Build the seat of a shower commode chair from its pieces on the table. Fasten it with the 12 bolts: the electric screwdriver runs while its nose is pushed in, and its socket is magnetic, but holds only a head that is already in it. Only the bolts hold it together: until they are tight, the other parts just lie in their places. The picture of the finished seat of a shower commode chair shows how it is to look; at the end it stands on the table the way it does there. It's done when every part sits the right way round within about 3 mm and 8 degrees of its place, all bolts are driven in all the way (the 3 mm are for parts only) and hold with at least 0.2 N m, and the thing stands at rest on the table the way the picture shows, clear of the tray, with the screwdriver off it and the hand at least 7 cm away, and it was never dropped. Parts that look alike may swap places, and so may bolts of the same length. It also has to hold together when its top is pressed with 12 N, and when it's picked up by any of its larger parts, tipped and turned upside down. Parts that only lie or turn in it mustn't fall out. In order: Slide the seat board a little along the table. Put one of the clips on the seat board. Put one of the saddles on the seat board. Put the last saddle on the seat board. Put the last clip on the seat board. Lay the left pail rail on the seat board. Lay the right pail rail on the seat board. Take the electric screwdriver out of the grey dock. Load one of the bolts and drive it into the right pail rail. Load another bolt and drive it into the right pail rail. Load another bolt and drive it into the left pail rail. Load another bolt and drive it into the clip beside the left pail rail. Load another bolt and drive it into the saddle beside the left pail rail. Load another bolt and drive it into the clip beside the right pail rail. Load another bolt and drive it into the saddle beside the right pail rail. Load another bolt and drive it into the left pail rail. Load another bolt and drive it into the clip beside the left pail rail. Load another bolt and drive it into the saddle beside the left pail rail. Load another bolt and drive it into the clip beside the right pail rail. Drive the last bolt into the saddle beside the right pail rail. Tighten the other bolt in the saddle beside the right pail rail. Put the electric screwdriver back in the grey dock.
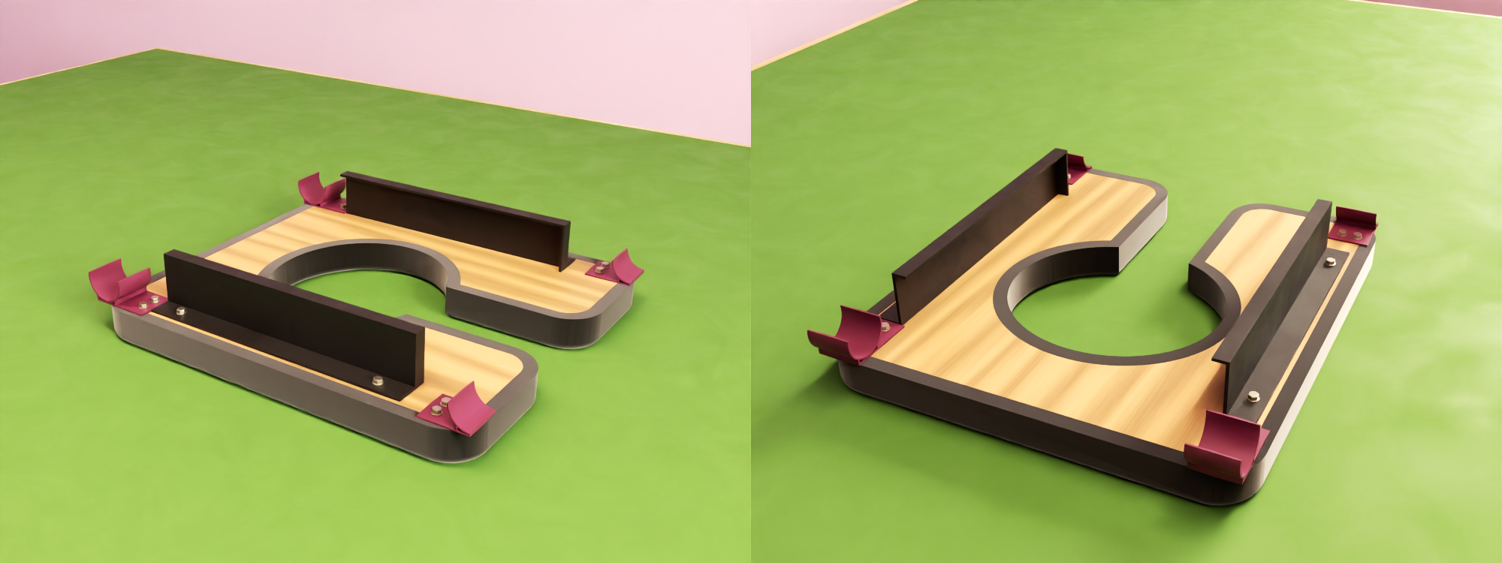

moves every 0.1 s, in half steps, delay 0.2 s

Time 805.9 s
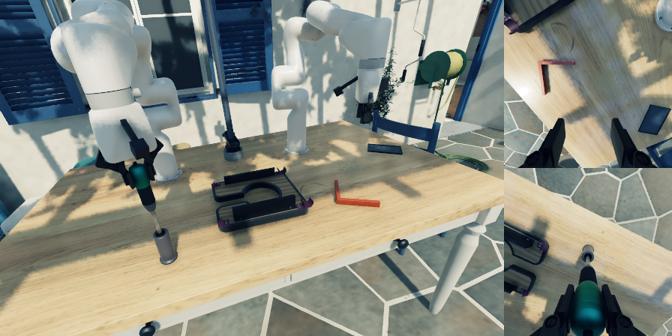C527 R430561360501600500424500435036e399485461 L591561445500600501523499597060e555483544

R500554500
R500552502
R500544502
R502532498
R500524498
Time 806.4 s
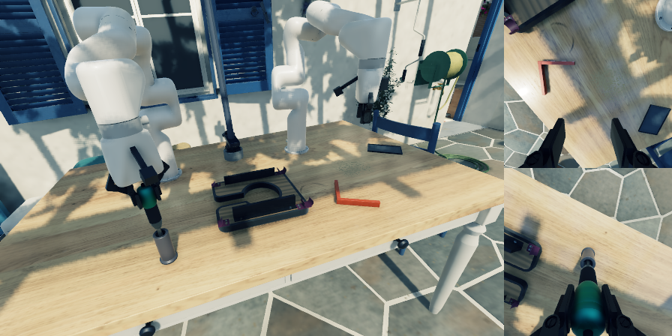C527 R430577360501600500424500435036e400486459 L591561445500600501523500597060e555483544

R500516500
R500506500
R500502500
hold
hold
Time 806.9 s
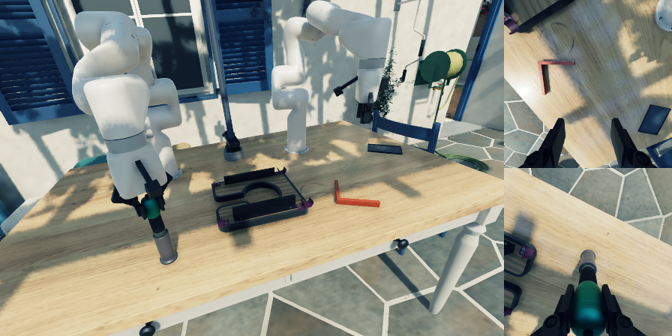C527 R430581360501600499424500435036e401486457 L591561445500600501523499597060e555483544

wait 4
R500502500500500502524
hold
R500502500500500500500
hold
hold
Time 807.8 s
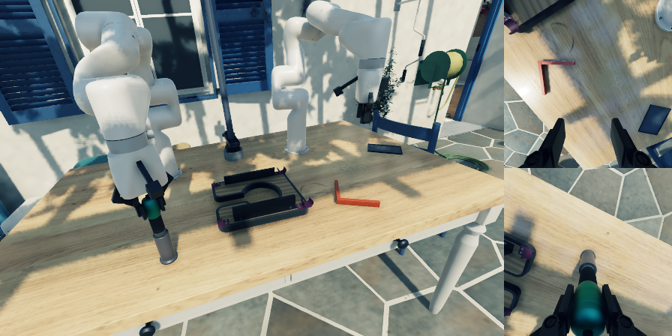C527 R430581360500600500424500435050e401486457 L591561445500600501523499597060e555483544

hold
hold
hold
R500498500
R500494500
R500486500
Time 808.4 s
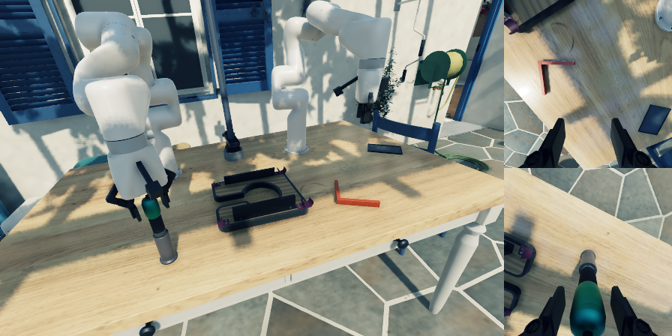C527 R430581360500600500424500435060e401486457 L591561445500600501523499597060e555483544

R500472500
R500458500
R500442500
R500434502
R500436500
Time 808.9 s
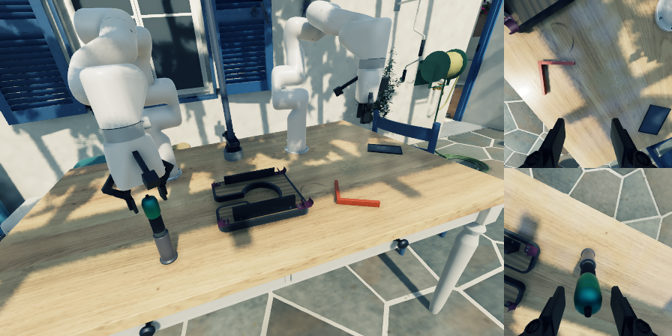C527 R430572360500600499424500435060e399485460 L591561445500600501523499597060e555483544

R500446500
R500462500
R500470498
R500488500
hold
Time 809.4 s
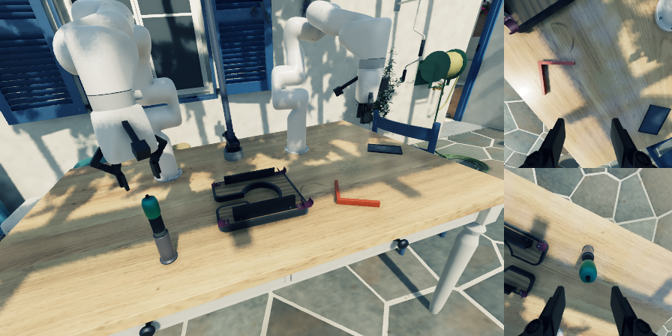C527 R430559360501600499424500435060e398485462 L591561445500600501523499597060e555483544

hold
hold
hold
hold
hold
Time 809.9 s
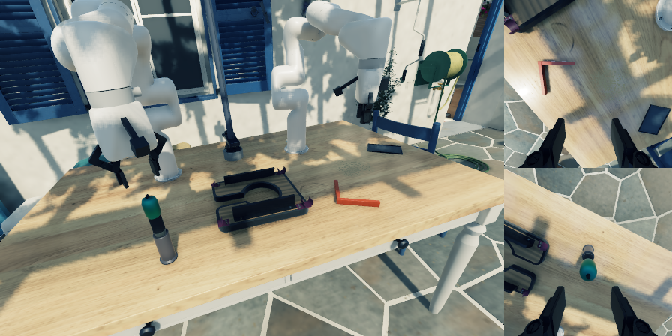C527 R430559360500600499424500435060e398485462 L591561445500600501523499597060e555483544

hold
hold
hold
hold
hold
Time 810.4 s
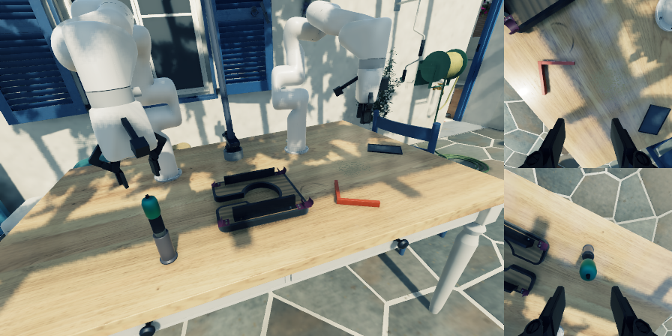C527 R430559360500600499424500435060e398485462 L591561445500600501523499597060e555483544

done
